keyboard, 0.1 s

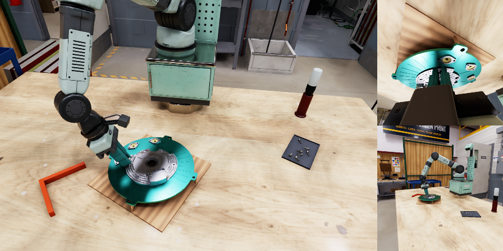R -174 534 497, 44 90 5, -15 1 99, 8. Camera 600, 2 62 78, 100 -3 0

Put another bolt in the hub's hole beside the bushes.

> a1 x8
